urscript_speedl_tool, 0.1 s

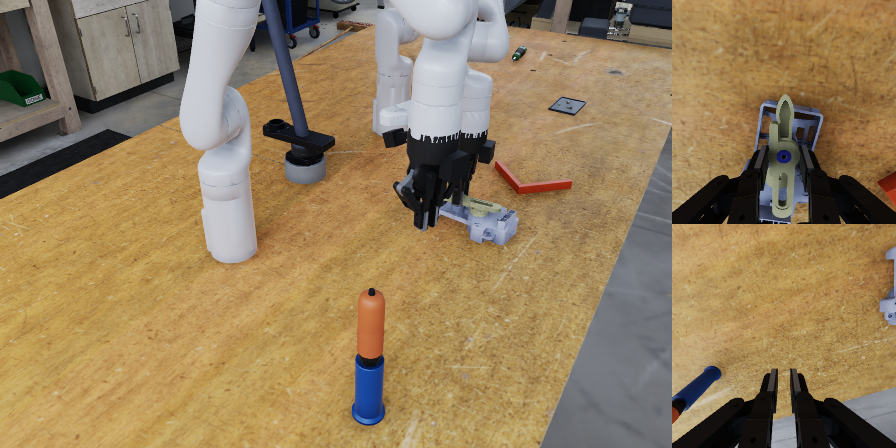R 135 491 759, 0 100 0, 79 0 61, 14. L 254 622 1046, 1 100 0, 47 0 88, 34. Camera 692, -1 56 83, 100 1 0

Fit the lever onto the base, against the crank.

speedl(in_tool([0.000, 0.000, 0.000, 0.00, 0.00, 0.00]), a=5) # right
rq_move(214) # right
speedl(in_tool([0.005, 0.010, -0.020, 0.06, -0.05, -0.09]), a=5) # left
rq_move(254) # left
